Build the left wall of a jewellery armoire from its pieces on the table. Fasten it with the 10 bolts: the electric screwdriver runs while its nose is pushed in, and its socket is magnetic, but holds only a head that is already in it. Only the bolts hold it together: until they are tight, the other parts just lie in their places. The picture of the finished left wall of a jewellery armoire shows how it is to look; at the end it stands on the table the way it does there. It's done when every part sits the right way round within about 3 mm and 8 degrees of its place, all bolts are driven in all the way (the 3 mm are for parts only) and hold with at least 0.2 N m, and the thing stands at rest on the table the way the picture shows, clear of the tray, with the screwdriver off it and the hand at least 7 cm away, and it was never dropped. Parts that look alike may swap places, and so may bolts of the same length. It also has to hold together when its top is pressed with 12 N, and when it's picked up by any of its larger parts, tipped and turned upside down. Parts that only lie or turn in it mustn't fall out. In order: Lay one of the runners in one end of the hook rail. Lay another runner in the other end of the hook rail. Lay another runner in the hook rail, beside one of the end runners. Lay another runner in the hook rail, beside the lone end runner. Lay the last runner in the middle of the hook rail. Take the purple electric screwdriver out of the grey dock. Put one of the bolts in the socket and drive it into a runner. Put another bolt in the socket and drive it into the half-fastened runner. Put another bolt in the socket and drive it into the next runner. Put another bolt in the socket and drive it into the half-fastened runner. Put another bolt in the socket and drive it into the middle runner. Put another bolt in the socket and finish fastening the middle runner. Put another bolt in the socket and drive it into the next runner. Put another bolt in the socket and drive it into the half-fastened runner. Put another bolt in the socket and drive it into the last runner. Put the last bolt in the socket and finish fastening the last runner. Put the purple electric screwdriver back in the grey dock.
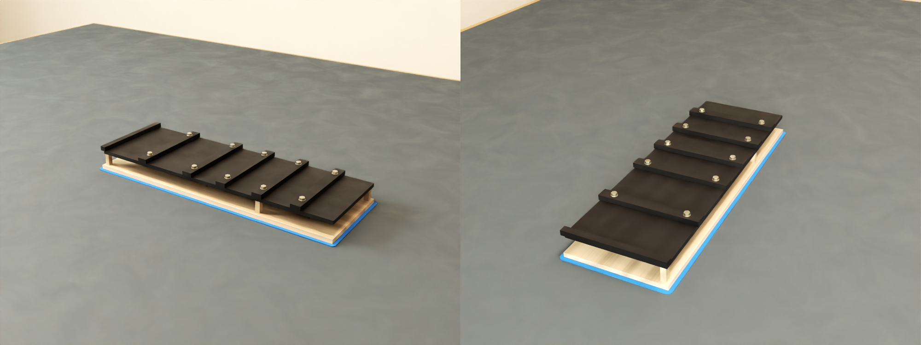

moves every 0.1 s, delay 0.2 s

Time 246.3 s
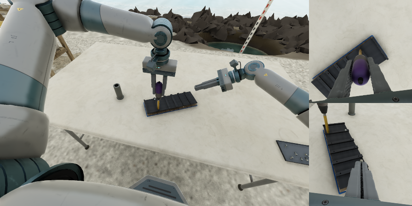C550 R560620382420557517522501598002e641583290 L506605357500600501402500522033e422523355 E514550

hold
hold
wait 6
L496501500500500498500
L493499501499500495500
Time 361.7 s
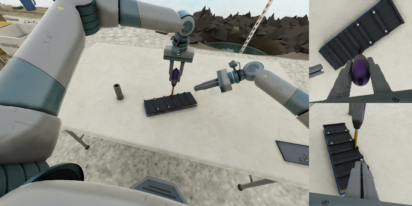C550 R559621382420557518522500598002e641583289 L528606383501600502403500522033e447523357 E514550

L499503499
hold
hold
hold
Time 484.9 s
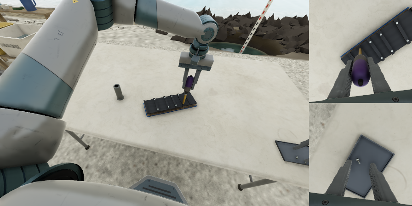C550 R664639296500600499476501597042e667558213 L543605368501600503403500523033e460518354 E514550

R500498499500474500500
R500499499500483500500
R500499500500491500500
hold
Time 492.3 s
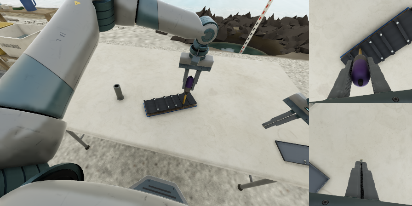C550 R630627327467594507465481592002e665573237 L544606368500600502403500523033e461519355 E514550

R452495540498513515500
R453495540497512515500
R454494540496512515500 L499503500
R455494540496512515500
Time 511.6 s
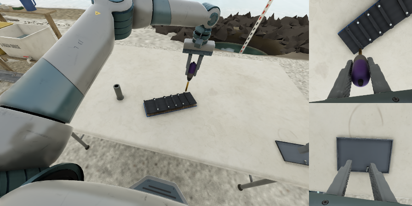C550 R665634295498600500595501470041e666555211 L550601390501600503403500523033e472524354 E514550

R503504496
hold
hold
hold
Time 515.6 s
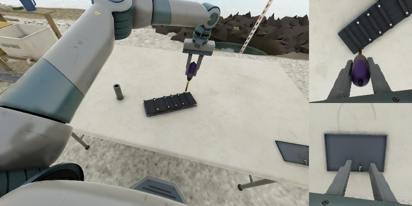C550 R669639292500600499595500469026e666555209 L550602390501600503403500523033e472524354 E514550

R499505498 L496502495
R499506499 L497502496
R499506499 L498503498
R499506499 L498503499
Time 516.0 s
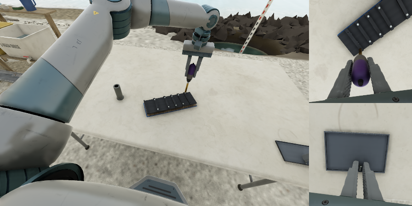C550 R669641292500600499596500472011e666555209 L550603389501600503403500523033e471524354 E514550

R499506499 L498502499
R498504500 L498502499
R498502500 L498502499
L498502499
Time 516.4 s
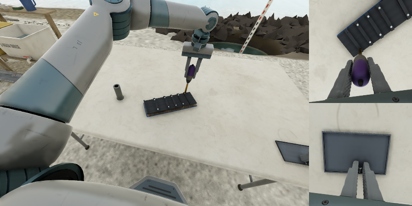C550 R669643292499600499596500471011e666555209 L549604389501600503403500523033e470525354 E514550

R499499499500500500489 L499502498
hold
R499499500 L500501499
L500501500
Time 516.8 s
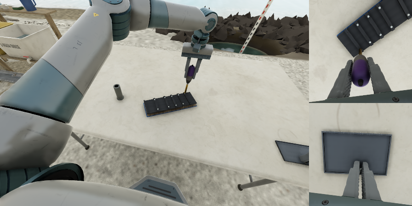C550 R668644292500600499596500471007e666556210 L549605389501600503403500523033e470525355 E514550

L500501501
R500498506 L499501501
R501496512 L498500502
R502497515 L497501501
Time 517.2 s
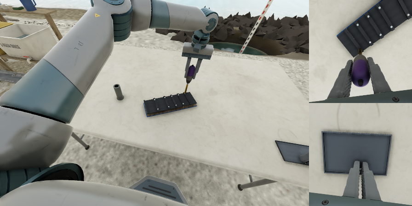C550 R668644292499600499596500471007e666556210 L550605389500600502403500523033e471526354 E514550

R502499514 L496501501
R501500508 L496501499
R500499504501500500514 L497500498
R500498501501500500505 L498500497
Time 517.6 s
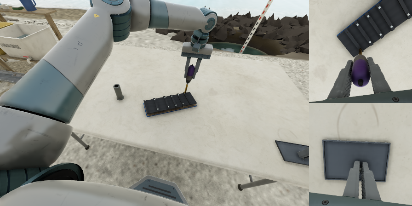C550 R669643296499600499596500471007e667559213 L549605389501600502403501523033e470526355 E514550

hold
R499499499 L499501499
L499502501
R497499494
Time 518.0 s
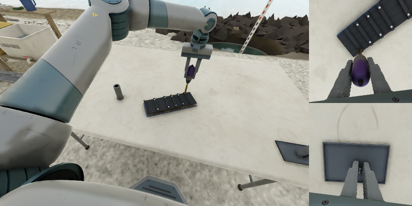C550 R670644298499600500596501471012e667559214 L549605389501600503403501523033e469525355 E514550

R495498489
R495498486
R495498487
R497499491
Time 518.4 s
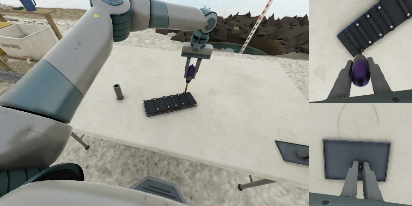C550 R669644295499600500596501471012e667558213 L549605389501600502403500523033e470526355 E514550

R498500496
hold
R499500500
R499500499500500499489
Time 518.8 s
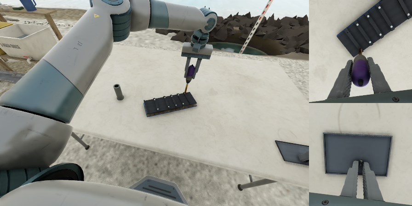C550 R668644293499600500596501471012e666556210 L549605389501600502403501523033e470526355 E514550

R499499499
hold
hold
hold
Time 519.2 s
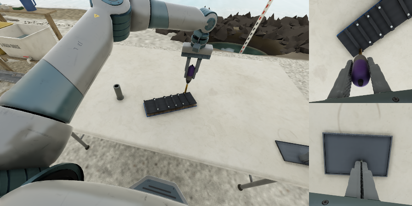C550 R668644293500600500596500471002e666556210 L549605389501600502403500523033e470526355 E514550

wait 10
R499498500
R499492499 L499501499
R498483500 L499502498
R495470503500498502500 L500503497
R490462508501495503500 L500505497
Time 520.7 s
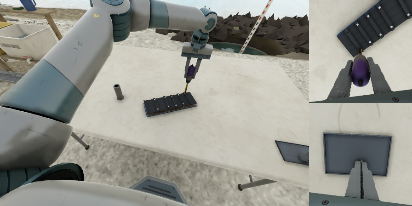C550 R668643293500600500596500471002e666556210 L549605389501600502403500523033e470526355 E514550

R479465519502489506500 L499506498
R466474529503484509500 L499506498
R456485538504480512500e503517533
R452491542505478512500 L499504499
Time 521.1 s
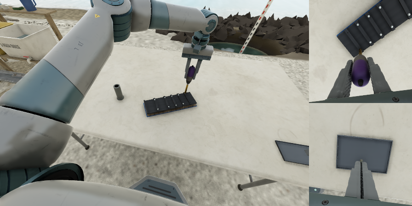C550 R665632296497600501597503477002e666555210 L550606389501600503403500523033e471526355 E514550

R451496544507477512500 L499504499
R451497545508477512500 L498504499
R451494546509477513500e498520542
R451492546510477512500 L498504498
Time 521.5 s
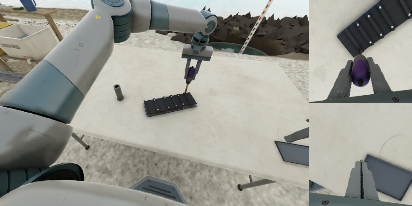C550 R650630309482598503598518503002e667562222 L550607389501600503403500523033e471527355 E514550

R451492545511478512500
R450493543512479511500
R450495543513479511500
R450496543513479511500
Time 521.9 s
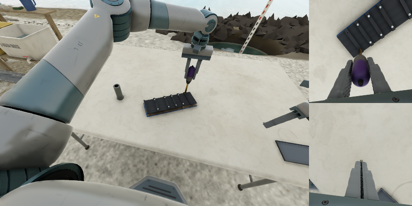C550 R631626327464593507588531535002e666567236 L550606389501600503403500523033e470526355 E514550

R450496543514479511500
R450495543515480511500
R451494542516481511500 L499503499
R452493542517482510500
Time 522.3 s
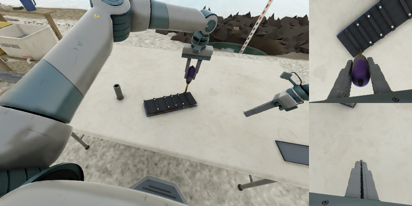C550 R614625342450586510571534561002e662575250 L550606389501600503403500523033e470526355 E514550

R453494543518482510500 L499500499
R453494543518483510500 L499498499
R454494542519484510500 L498498499
R455491540519485509500
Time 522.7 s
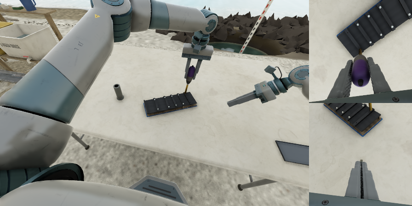C550 R597623357437576513551528582002e656582263 L550606389501600503403500523033e471526354 E514550

R459493535518486508500 L498500498
R463495531517488507500
R469497526514491506500
R475497521512493505500
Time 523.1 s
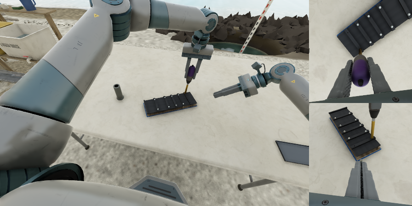C550 R584621369427566516534515593002e648589275 L550605388501600503403500523033e470526354 E514550

R481497516508495504500
R487497511506497502500
R493498505503499501500
R497498502
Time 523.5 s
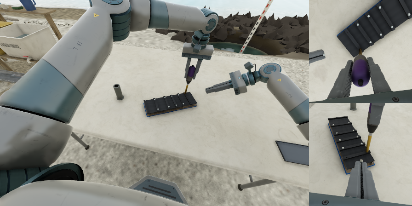C550 R574621378420558517523502597002e641594282 L550605388501600503403500523033e470526354 E514550

hold
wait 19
L499501499
L499503500
L499505500e507504500
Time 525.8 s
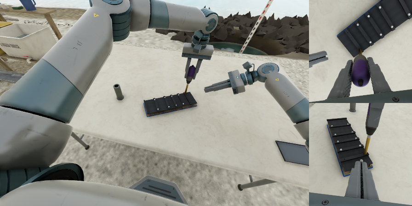C550 R573620379420557518522501597002e640595283 L550605388501600503403500523033e470526354 E514550

R499499499 L499505500
L498505499
L498505499
hold
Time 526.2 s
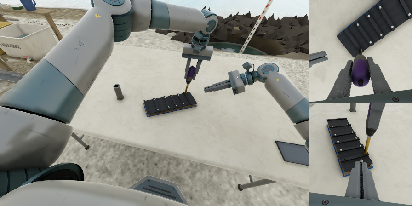C550 R573621379420557518522501597002e640595283 L550606389501600502403500523033e471526354 E514550

hold
hold
L499504499
hold
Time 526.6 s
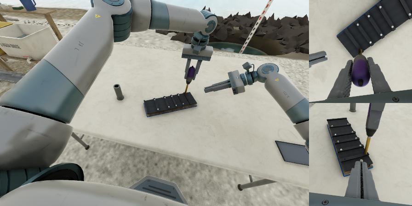C550 R573621379420557518522501597002e640595283 L550607389501600503403500523033e471526354 E514550

hold
hold
hold
hold
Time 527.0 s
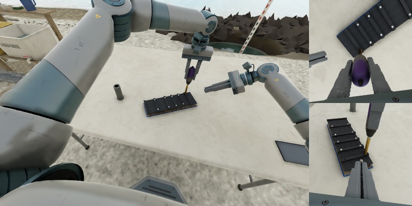C550 R573621379420557518522501597002e640595283 L550607389501600503403500523033e471526354 E514550

L499503500
L499504500
hold
hold
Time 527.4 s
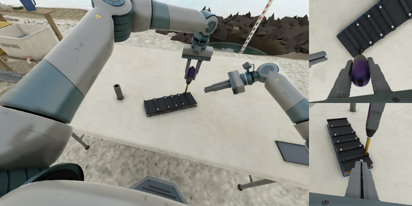C550 R573621379420557518522501597002e640595283 L550607389501600502403500523033e471526354 E514550

hold
hold
hold
hold
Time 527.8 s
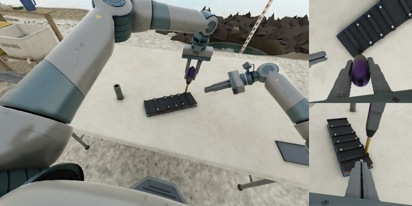C550 R573621379420557518522501597002e640595283 L550607389500600502403500523033e472526354 E514550

hold
hold
hold
hold
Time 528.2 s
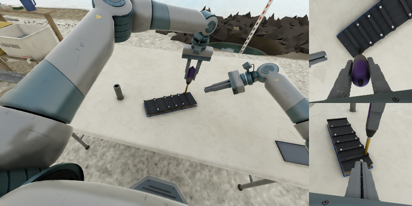C550 R573621379420557518522501597002e640595283 L550607389500600502402500522033e472526354 E514550

hold
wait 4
L498502500500500499500
L495500500499500496500
L490499501498500492500
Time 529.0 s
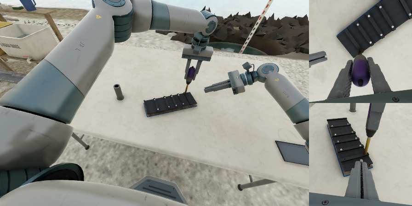C550 R573621379420557518522501597002e640595283 L550607389500600502403500523033e472526354 E514550

L484499503497500487500
L480500504496500483500
L478502504495500481500
L477504504496500481500
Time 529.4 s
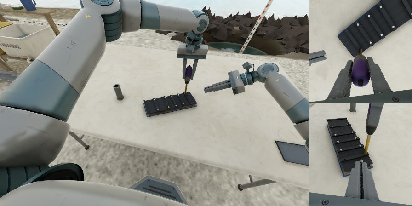C550 R573621379420557518522501597002e640595283 L547606389511599500403511522033e463527356 E514550

L478505504496500481500e444524505
L482501503497500485500
L489493502
R497498500 L496481499499500498500
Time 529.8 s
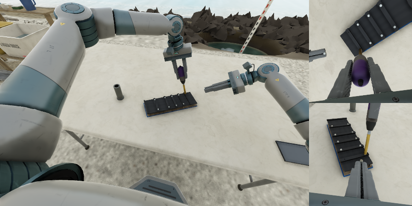C550 R573620379420557518522501597002e640594283 L540607391535594495409535521033e441533359 E514550

R493498500 L500468498
R484499502 L500459496499500498500
R474499505 L499451496499500496500e495481497
R469499506 L500450495499500495500
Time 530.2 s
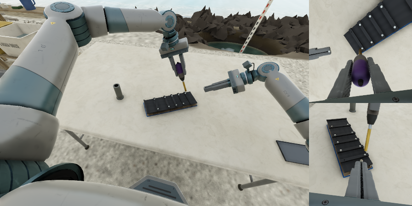C550 R572619379420557518522501597002e640594283 L538601391538592493410539521033e435533358 E514550

R471499506 L503454494499500494500
R477501504 L507471493499500494500
R484500503 L510492494
R490499502 L510508496
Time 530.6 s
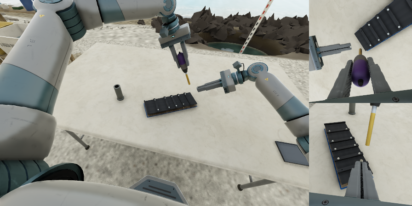C550 R562621381420557518522501598002e637596287 L539586389544590493413544520033e433528357 E514550

L509511497
L505507498
hold
R499498498
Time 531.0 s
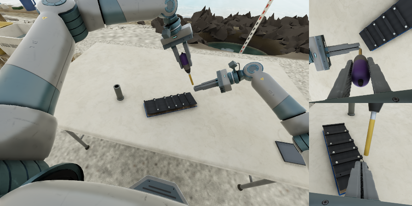C550 R559621382420557518522501597002e635597288 L542588388546588492414547520033e434529357 E514550

hold
hold
hold
hold
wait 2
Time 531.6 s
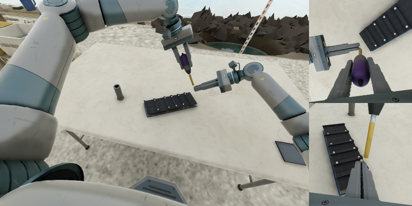C550 R559621382420557518522501597002e635597288 L543588388546589492414547520033e434529358 E514550

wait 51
R499499499500500500505
R499499501
R499498504
R498497505
R498495505
R497495503
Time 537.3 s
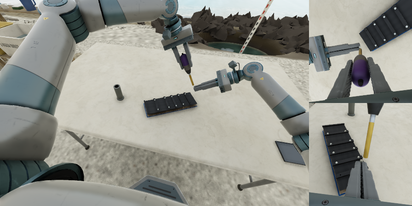C550 R559621382420557518522501597002e635596289 L543588388546589492414547520033e434529358 E514550

R498494502
R499496501
R500497502
R499498501
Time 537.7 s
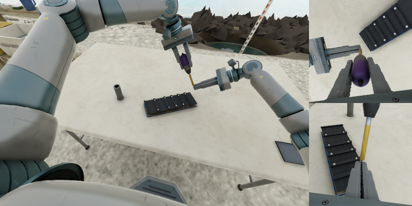C550 R558620384420557518522501597002e634596290 L543588388546588492414547520033e434529358 E514550

R498499500
R497498498
R498497497
R500497497 L500498498500500499500
